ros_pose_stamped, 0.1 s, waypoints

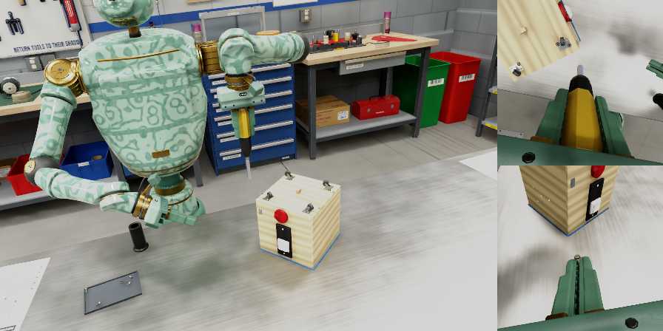R 488 52 157, 13 85 -51, 97 0 26, 2. L 468 234 380, -1 0 -100, 0 -100 0, 28. Base. Camera 1318 51 730, -87 19 -46, 26 96 -9
right_pose: {position: {x: 0.4877, y: 0.0523, z: 0.1567}, orientation: {x: -0.568, y: -0.659, z: -0.419, w: 0.260}}
right_gripper: {position: 0.0016}
left_pose: {position: {x: 0.4681, y: 0.2337, z: 0.3798}, orientation: {x: 1.000, y: 0.002, z: -0.007, w: 0.000}}
left_gripper: {position: 0.0277}
base: {forward: 0.0000, left: 0.0000, turn_left: 0.000}

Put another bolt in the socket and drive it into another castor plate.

right_pose: {position: {x: 0.4735, y: 0.1432, z: 0.1928}, orientation: {x: -0.572, y: -0.532, z: -0.492, w: 0.383}}
right_gripper: {position: 0.0000}
left_pose: {position: {x: 0.4679, y: 0.2336, z: 0.3806}, orientation: {x: 1.000, y: 0.004, z: -0.004, w: 0.001}}
left_gripper: {position: 0.0000}
base: {forward: 0.0000, left: -0.0001, turn_left: 0.000}
